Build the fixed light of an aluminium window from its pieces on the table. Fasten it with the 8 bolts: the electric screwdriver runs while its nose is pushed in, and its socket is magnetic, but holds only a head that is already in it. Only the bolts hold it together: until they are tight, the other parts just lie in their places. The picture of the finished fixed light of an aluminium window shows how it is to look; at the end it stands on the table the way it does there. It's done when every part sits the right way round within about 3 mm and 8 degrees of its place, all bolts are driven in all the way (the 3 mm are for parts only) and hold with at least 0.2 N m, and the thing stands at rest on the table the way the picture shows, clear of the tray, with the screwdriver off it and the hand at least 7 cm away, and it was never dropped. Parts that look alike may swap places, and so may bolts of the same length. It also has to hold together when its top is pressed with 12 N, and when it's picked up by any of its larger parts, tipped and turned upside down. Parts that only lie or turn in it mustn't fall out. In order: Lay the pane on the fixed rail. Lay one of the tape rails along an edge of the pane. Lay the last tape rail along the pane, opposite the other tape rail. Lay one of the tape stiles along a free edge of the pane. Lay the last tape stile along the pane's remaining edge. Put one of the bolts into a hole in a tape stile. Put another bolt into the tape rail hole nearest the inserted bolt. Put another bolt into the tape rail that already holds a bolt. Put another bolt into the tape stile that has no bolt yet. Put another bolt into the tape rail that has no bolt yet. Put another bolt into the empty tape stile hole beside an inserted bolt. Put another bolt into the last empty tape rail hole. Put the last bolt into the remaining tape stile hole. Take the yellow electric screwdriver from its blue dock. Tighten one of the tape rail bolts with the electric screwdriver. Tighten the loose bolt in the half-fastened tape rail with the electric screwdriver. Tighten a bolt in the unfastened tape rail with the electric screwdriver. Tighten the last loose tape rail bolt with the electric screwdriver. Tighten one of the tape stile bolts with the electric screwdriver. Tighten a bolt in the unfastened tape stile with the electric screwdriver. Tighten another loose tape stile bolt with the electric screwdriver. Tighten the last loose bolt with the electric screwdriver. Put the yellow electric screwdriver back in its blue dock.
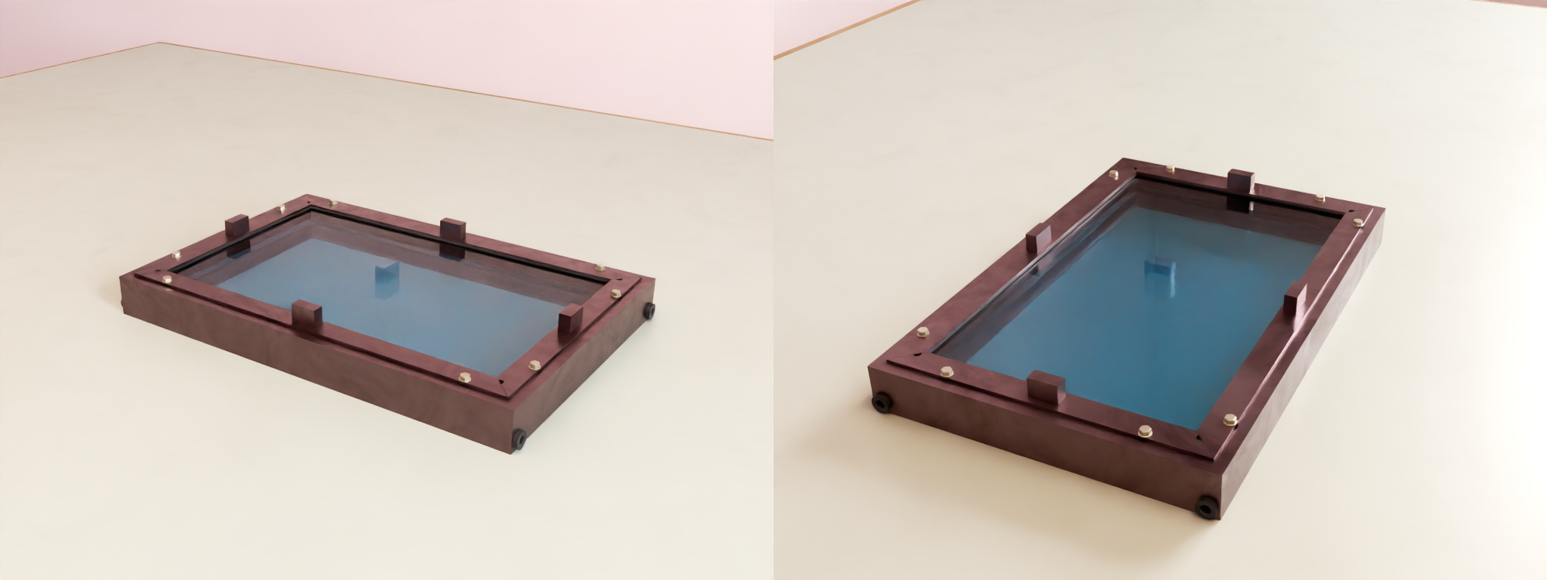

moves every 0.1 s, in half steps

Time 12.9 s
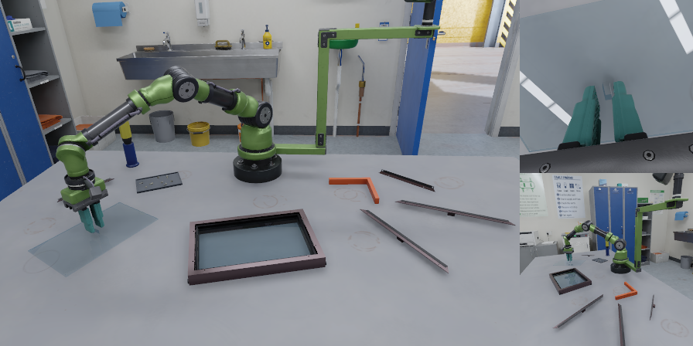C527 R385639455500600501444501417018e447553491

R500520500
R500514500
R500508500
hold
hold
R500500500500500500482
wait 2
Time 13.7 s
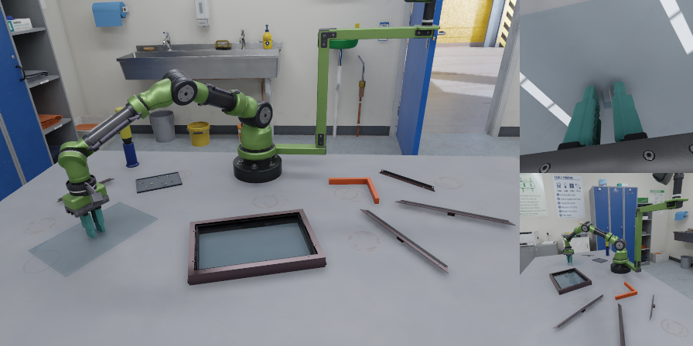C527 R385642455500600501444500417018e446554491

hold
hold
hold
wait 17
R500494500
R500486500
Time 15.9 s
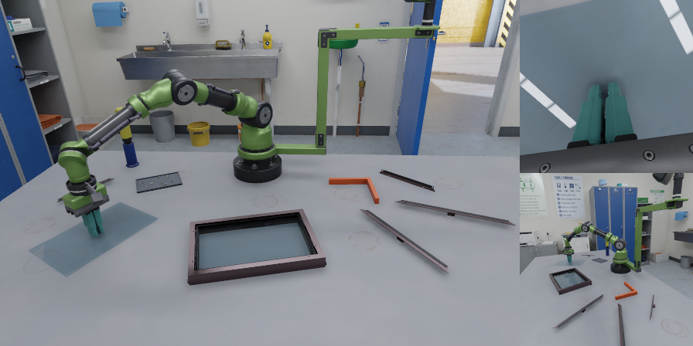C527 R385642455500600501444501417007e446554491

R504470500500498500500
R512454497500492500500
R528460495500482500500
R545478491500470500500
R561486489500460500500
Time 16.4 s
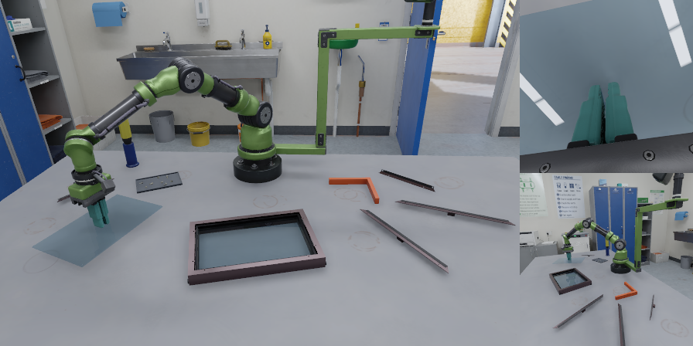C527 R391635454500600500456500410007e451547492

R573484488500454500500
R579482489500452500500
R581484489500452498500
R579486487502454498500
R575486487502454500500
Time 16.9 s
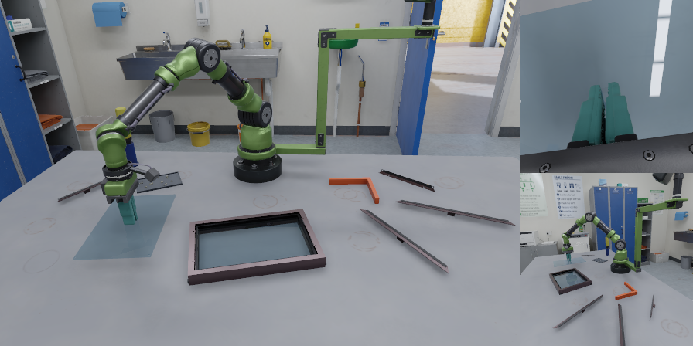C527 R412631450500600500501500400007e462535496

R575484487500452500500
R577486487500452498500
R577486487500452500500
R579486489500452500500
R579486489500452500500
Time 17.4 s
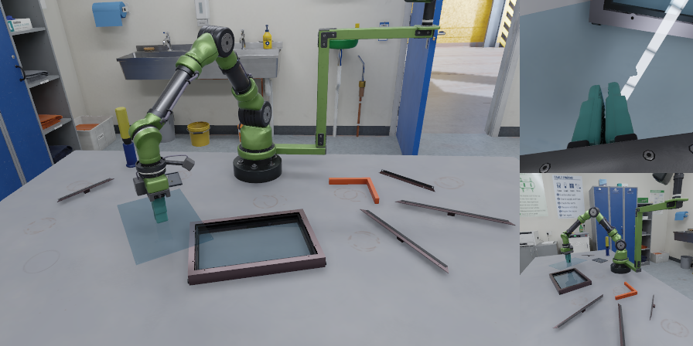C527 R436627447500600500551501414007e472528500

R579488487500452498500
R579490487500452500500
R579492485500452500500
R577490485500454500500
R579488487502454498500
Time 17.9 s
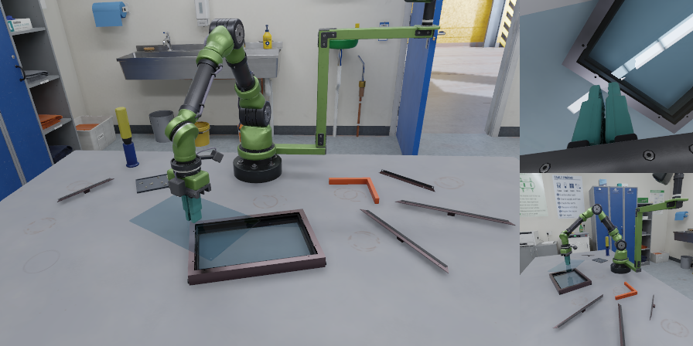C527 R458625442500600500584500446007e479524503

R577488487500452500500
R575488489500452500500
R577488489500452500500
R579488489500452498500
R575488489500454500500
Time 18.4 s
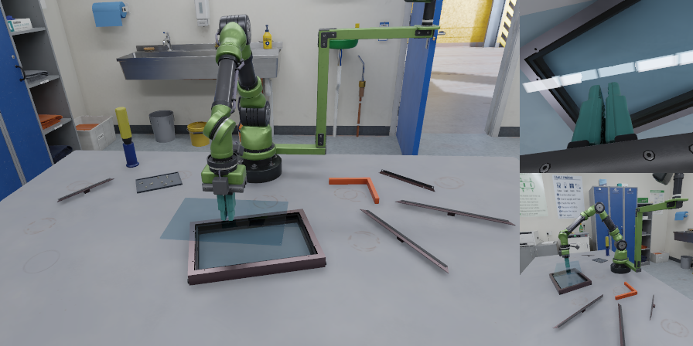C527 R479622439500600500600500491007e484522504

R569488490500456500500
R555498492500466500500
R538512494500478498500
R522518495500486498500
R508516497
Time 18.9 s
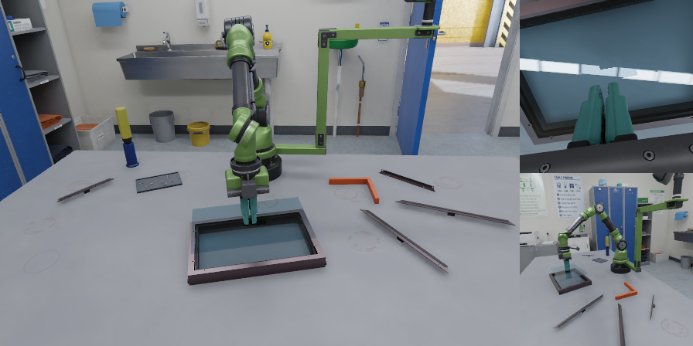C527 R490624437500600500599500516007e487523502

R502510498
R500502500
hold
hold
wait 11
R500502500
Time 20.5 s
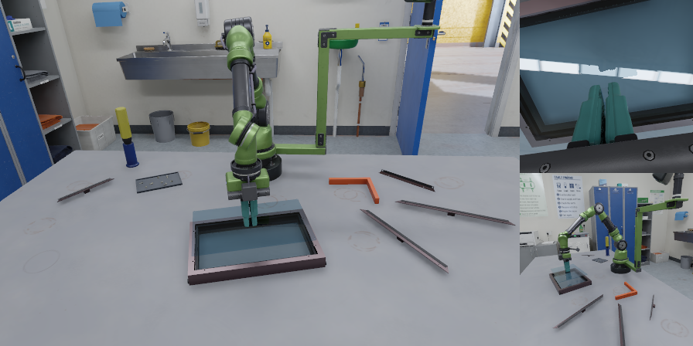C527 R490626437500600500599500516007e487524501

R500512498
R500526496498500502500
R500534496
R502532498498500500500
R502524498
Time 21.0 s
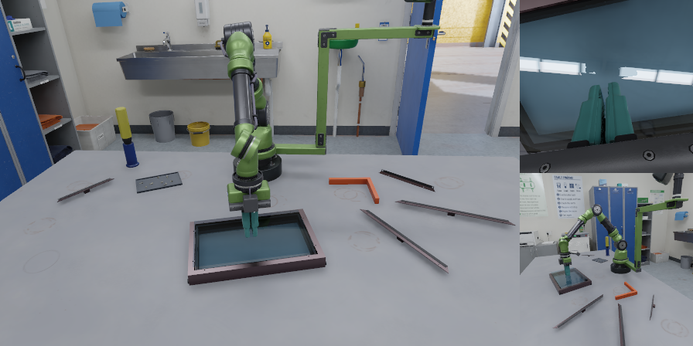C527 R491634436499600499599501516007e487526497

R502514498
R500508500
hold
R498502502
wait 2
R500502504
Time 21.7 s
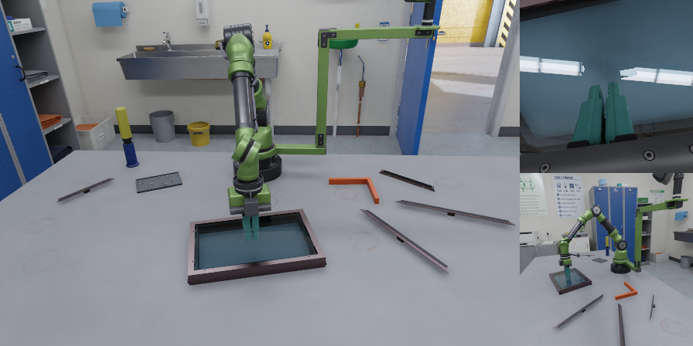C527 R491635436499600498599501516007e487527496

hold
R503502506
hold
R505502506
hold
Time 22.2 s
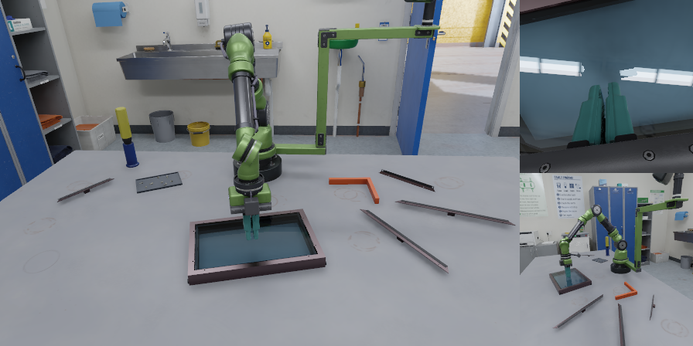C527 R491636437500600498599501515008e487527496

R502500504
hold
hold
R502498500502500500500
hold
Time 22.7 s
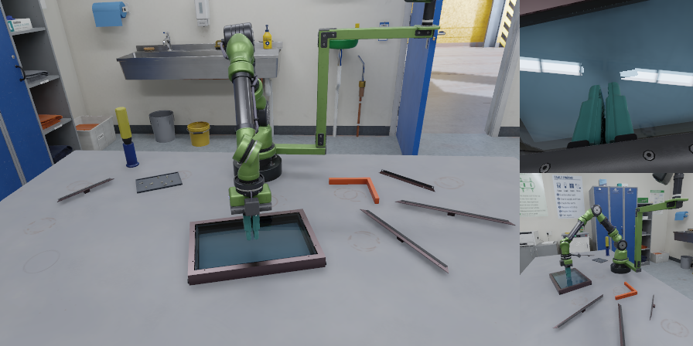C527 R491636437499600499599501516007e487527496

hold
R500498498
hold
R500498496
R500498496500500500500
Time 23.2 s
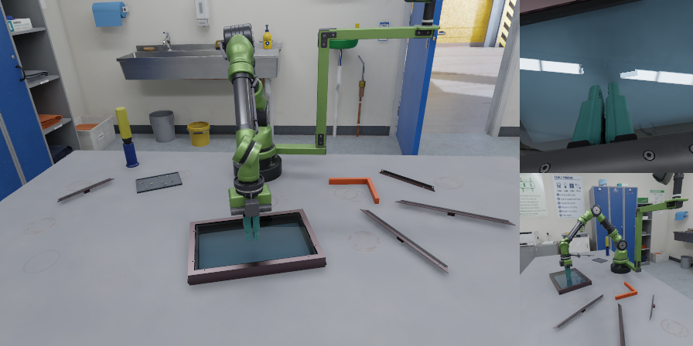C527 R491636437499600500599501516008e487527496

R500500498
hold
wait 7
R500502500500500500514
hold
hold
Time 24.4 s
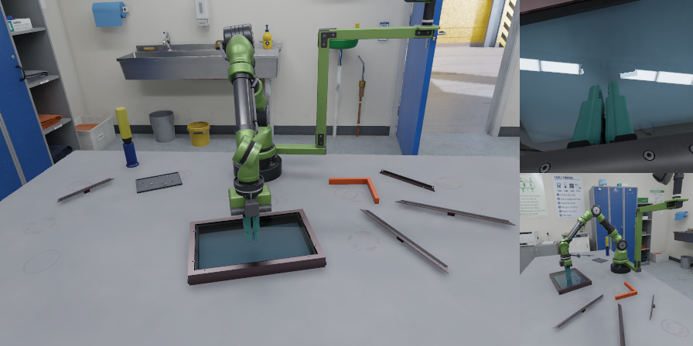C527 R491636437500600500599501516007e487528496

hold
hold
hold
hold
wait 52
R500496500
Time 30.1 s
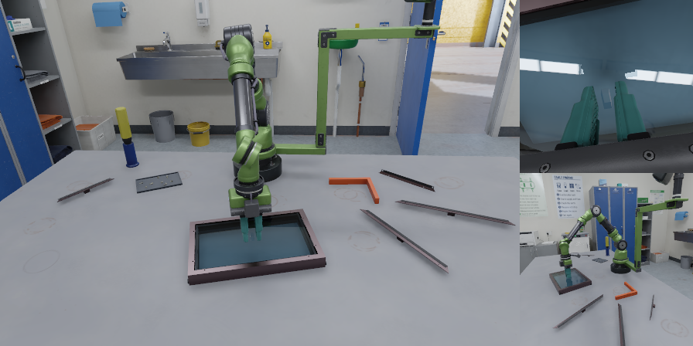C527 R491636437500600500599501516021e487528495

R498488500
R500480500
R510482503500502500500
R527486509500504500519
R550492516500510500500
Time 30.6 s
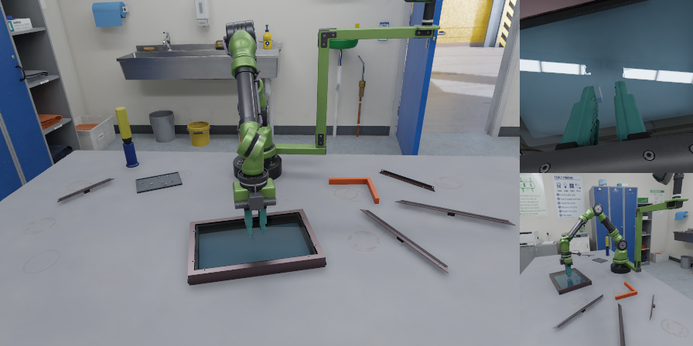C527 R495632438499600500599501513021e488526498

R571494524500514500500
R586492532500516500500
R595492539502518500500
R599492541502520498500
R599490539500520498500
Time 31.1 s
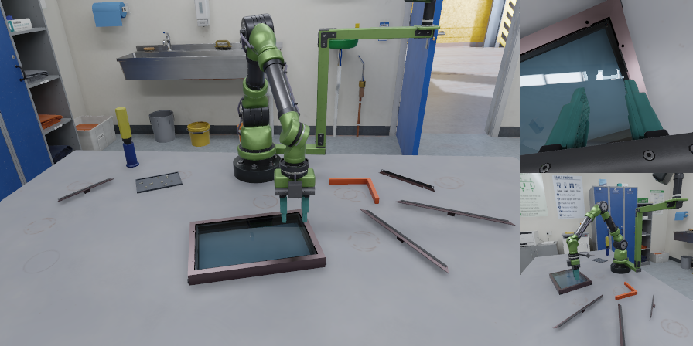C527 R520630448500600500600500496040e498523503

R595490539500520500500
R591490542500520500500e528496515
R590492544500518500500
R590494546500518500500
R592492548500520498500
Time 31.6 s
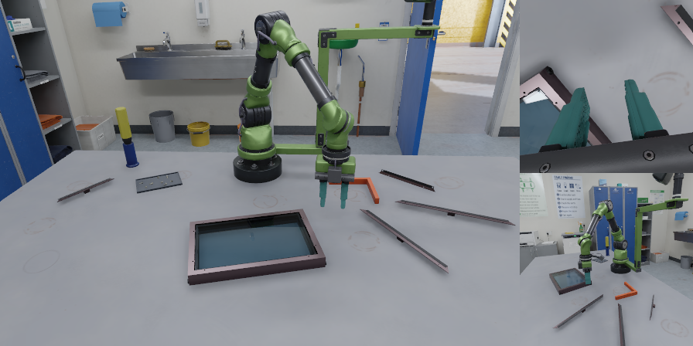C527 R546628460499600499597501478040e508522507

R591492552502520498500
R587492552502520500500
R584492551500518500500
R581492553500518498500
R577492558500520498500
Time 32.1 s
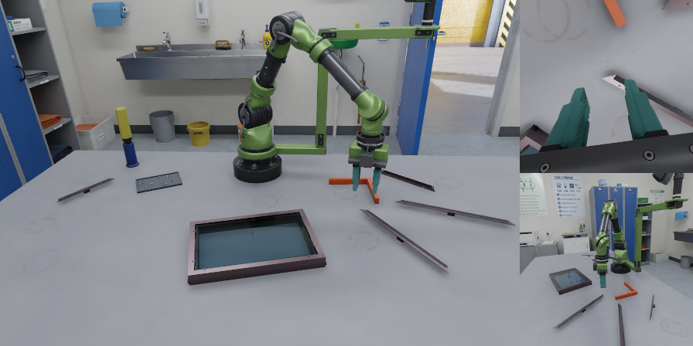C527 R570625474500600500592500460040e518523511

R576492562500520500500
R574492564500518500500
R574492566502518498500e527512503
R574492566502520498500e523516489
R574492568500520500500e529522487
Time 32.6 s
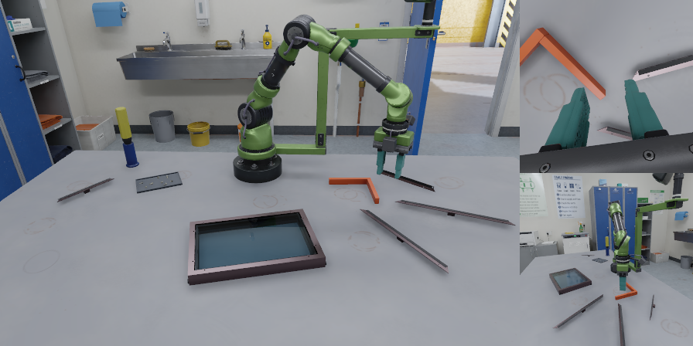C527 R591623492499600500582501443040e527526513

R575490572500518500500e533524488
R569490573500520500500e533526490
R563492573500520500500e533526492
R558492568500518498500e536528496
R551496557500514498500e534528498
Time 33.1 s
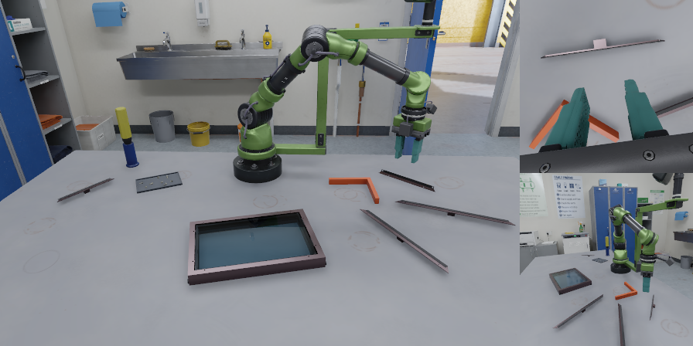C527 R609621511499600500571500430040e536533511

R535502538502510500500
R518510520e516516496
R507514507500502498500
R502514498e501508488
R500508496500500500500
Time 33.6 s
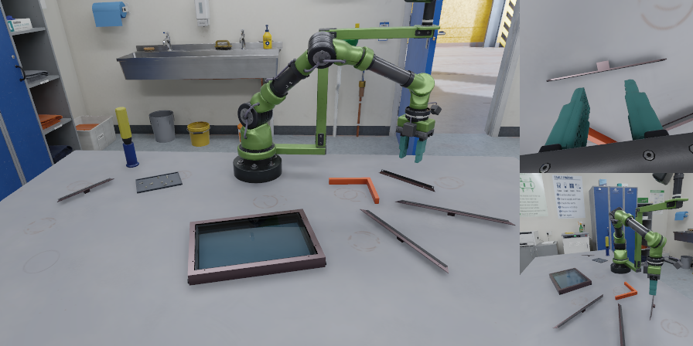C527 R613623515500600500568500427040e541538510

hold
hold
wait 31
R500502500
R502504502e501506494
R504514504
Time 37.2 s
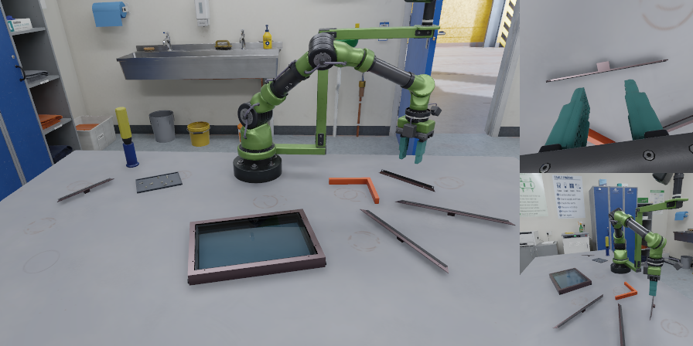C527 R613624515499600500569500427040e541538509

R509530507e512524483
R512544513e519538476
R514550515e521544475
R514546517e522540481
R510534513
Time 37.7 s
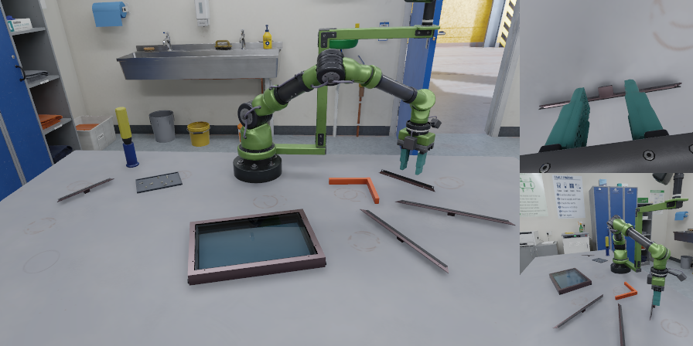C527 R616636519499600500569500427040e546548504

R507526509e511524491
R502526504
R498522498e503516488
R496512496
R493504495
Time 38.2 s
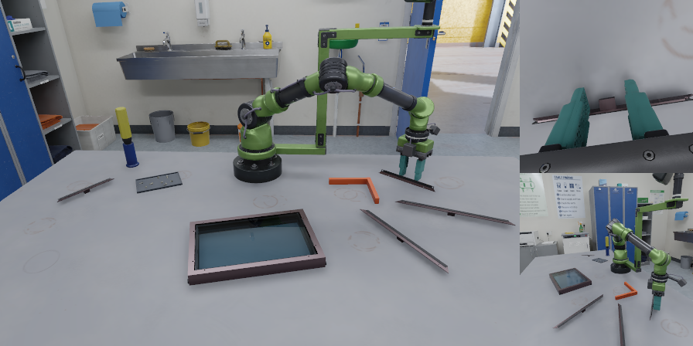C527 R616641519499600500569500427040e548553501

R491502493
R491502491
R489502491
R489502489
R489500489
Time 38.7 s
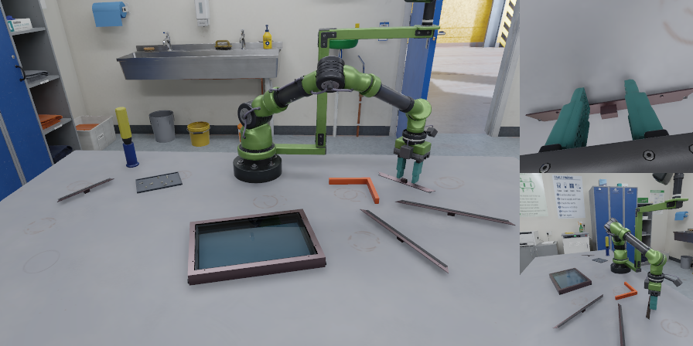C527 R614642516500600500569500427040e545552499

R489500489
R487500489
R487498489
R491498491
R495500493
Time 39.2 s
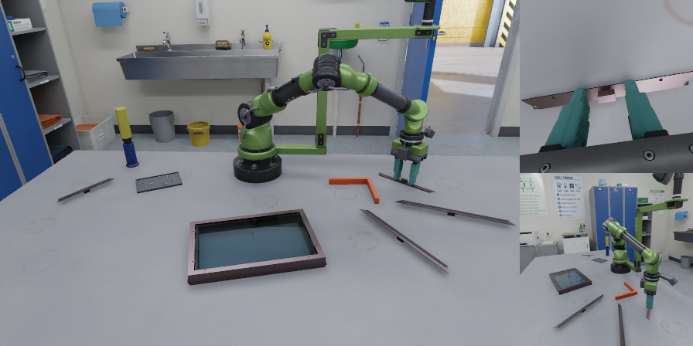C527 R611642514500600500569500427040e543550498

hold
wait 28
R500500500500500500488
R500502500
R500504500
R500504500
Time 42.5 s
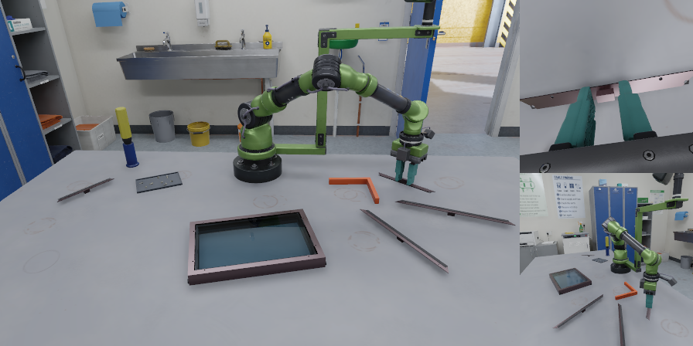C527 R610642513499600500569500427028e543550497

R500504500
R500504500500500500472
hold
hold
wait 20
R500498500
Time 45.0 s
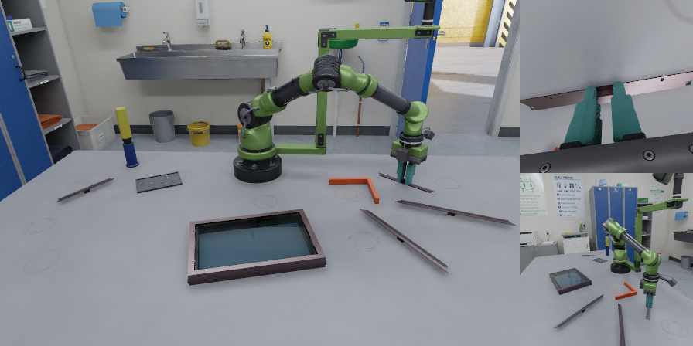C527 R610643513499600500569500427017e543550497

R500490500
R500480500
R495468494
R486462487500504500500
R471468473500508500500
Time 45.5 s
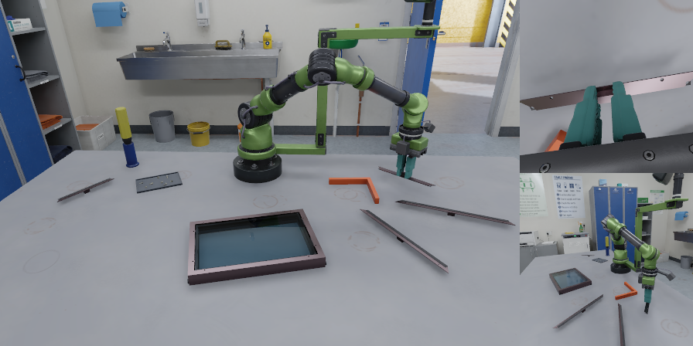C527 R608635512500600500567500426017e540546498

R453478459500510500500
R441486446500512500500
R435488439500514500500
R430486436500514502500
R430484436500514502500
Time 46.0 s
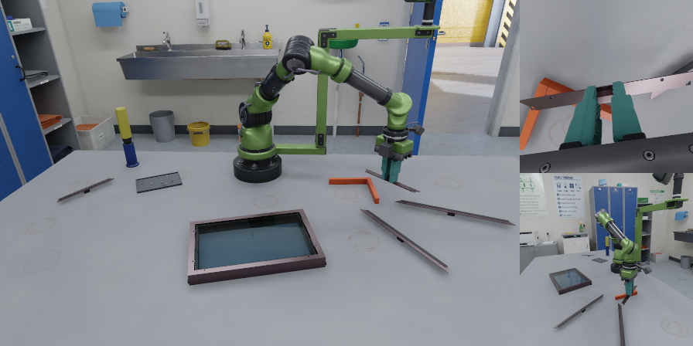C527 R593632497500600500559500419017e524537494

R428482436500514500500
R426482436500514500500e433478494
R426486438500516502500
R426490438500516502500
R426486436500514500500
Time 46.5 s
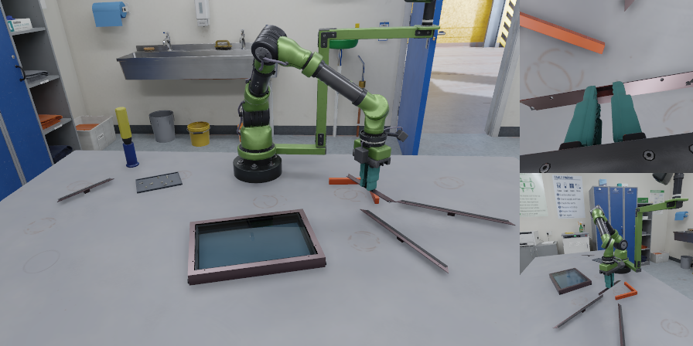C527 R570627478500600500545500411017e506531493

R428482436500514500500
R430484438500514502500e450490504
R430486438500516502500
R430486436500516500500
R428486436500514500500
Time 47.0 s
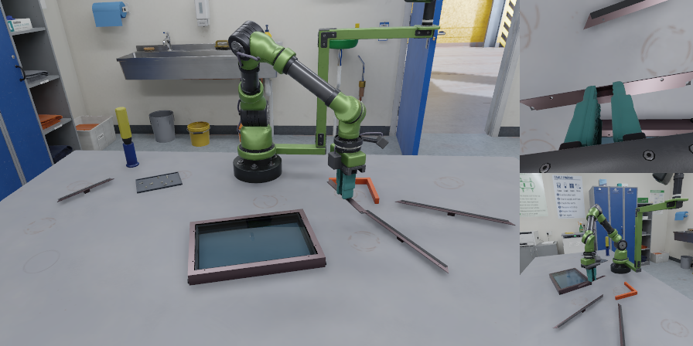C527 R550622461501600501532500405017e492528495

R424484438500514500500
R421482441498514500500e459498507
R425484442498514502500
R431488446500514502500
R447496456500512500500
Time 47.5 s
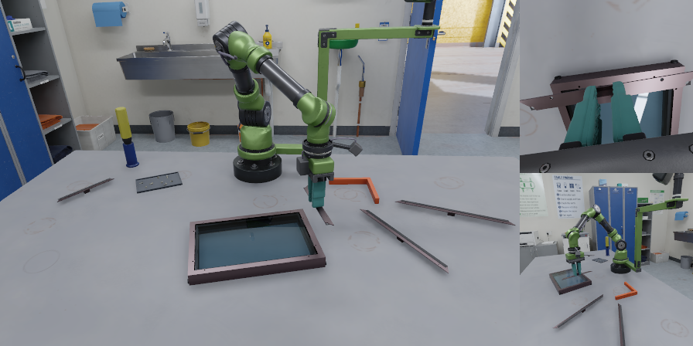C527 R530618445500600500518500402017e482527497

R462506470500508500500
R478510482
R491512491
R498508496
hold
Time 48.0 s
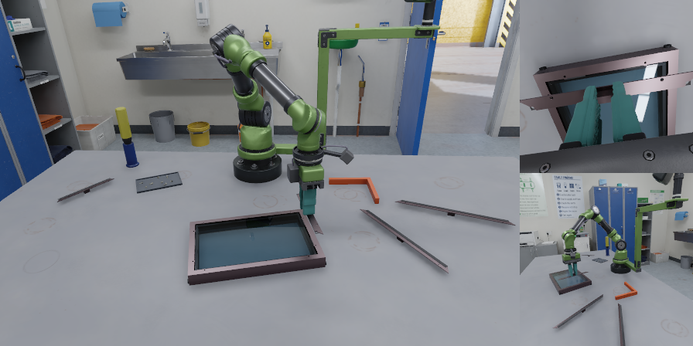C527 R525621442500600500516500401017e480529495

R500500500500502500500
hold
hold
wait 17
R500504500
R500514502
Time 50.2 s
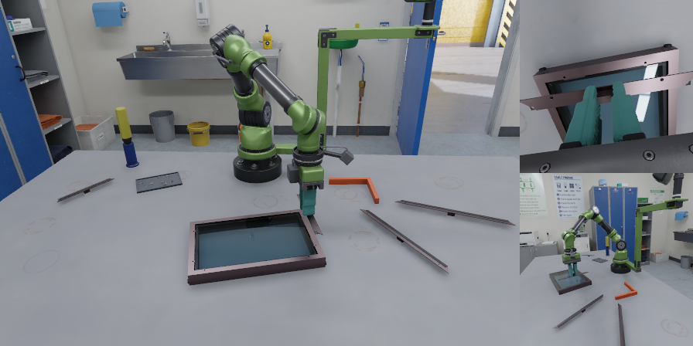C527 R525622442500600501515500401017e480529495

R500528504
R500538504
R498544502
R500542500e494520479
R502532498
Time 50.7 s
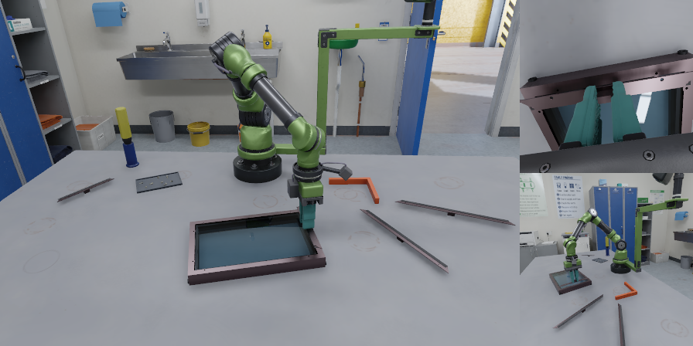C527 R526632442500600501515501401017e480533490

R502520496
R500512498
R498508500
R500506500
R500506500
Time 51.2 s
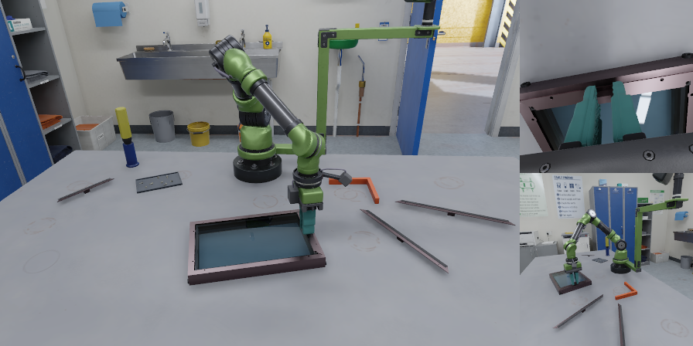C527 R526635442500600500515500401017e480535488

hold
R500502502
hold
R498502504
hold
R498502502
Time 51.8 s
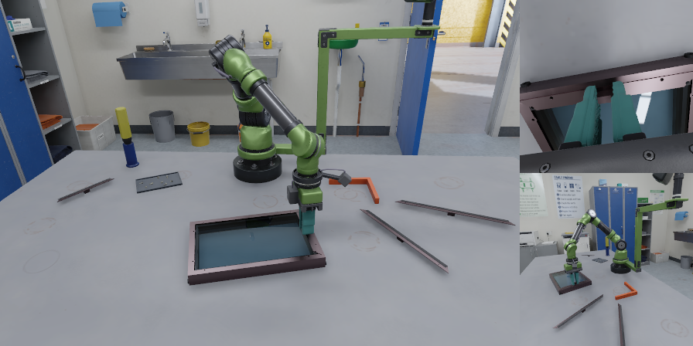C527 R525636442500600500516500401017e480535488

R498502500500500498500
hold
R500502498
hold
R500502500
R500502502
hold
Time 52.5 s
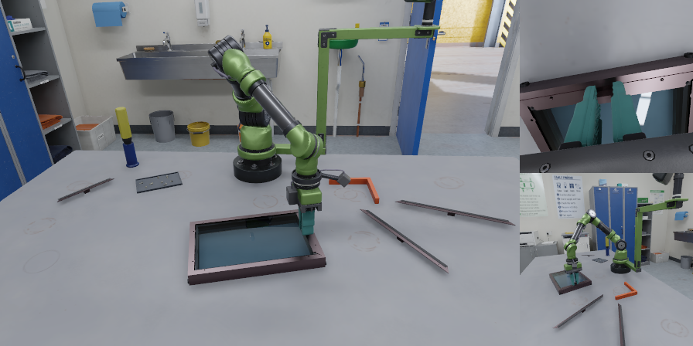C527 R525636442501600500516500401017e479535488

R500504504
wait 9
R500502502
R500502502500500500515
R500502502500500500513
hold
hold
R500500498
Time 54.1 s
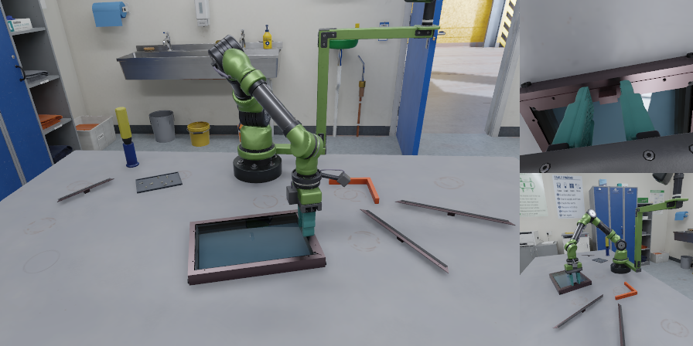C527 R525636443501600500516500401032e479535489

hold
hold
hold
hold
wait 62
R500494500
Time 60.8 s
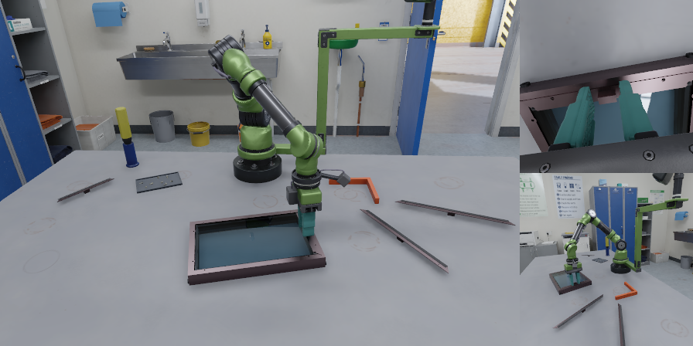C527 R525636443501600500516500401030e479535489

R500486500
R496480500500498500500
R488482501500496502500
R466486504500490502510
R434490506500482500500
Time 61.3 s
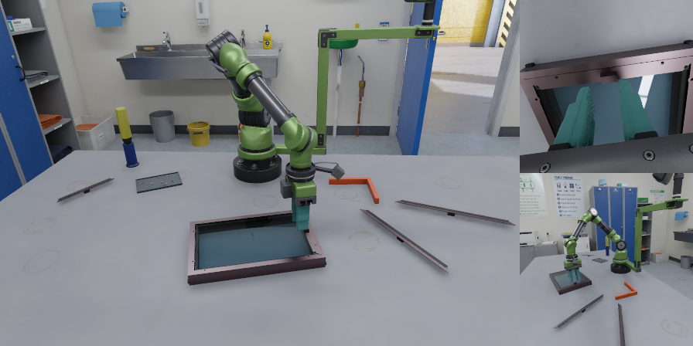C527 R519631443500600500522500402030e477532492

R412494508502474500500e449490532
R401496511502468502500
R395496514502466504500
R393496514502466502500e450492542
R393494516502466502500
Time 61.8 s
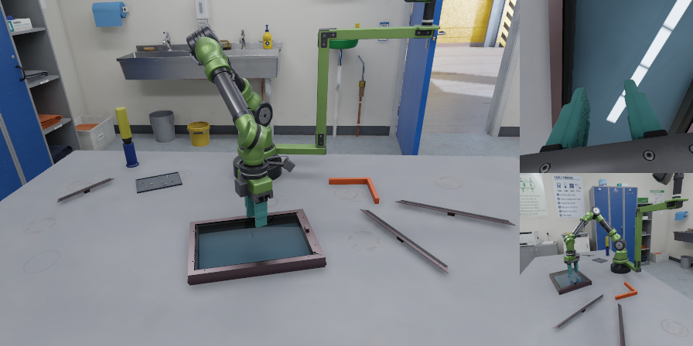C527 R491630447499600502550502414040e464529503

R393492518502464502500e455496545
R396492520502464502500
R398492522502466502500
R400492524502466504500e486488540
R404492527502464502500e506482534
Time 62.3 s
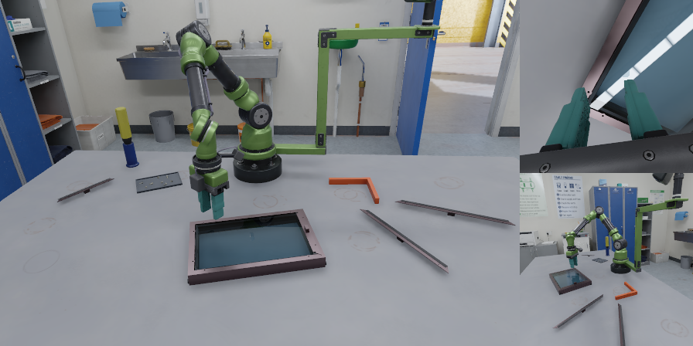C527 R463628454497600503576504435040e455527515

R405492529502464502500e513482527
R405492529502466502500e512486521
R403494531502466502500e510490515
R403498535502464502500e505494511
R405500535504464502500e501498506
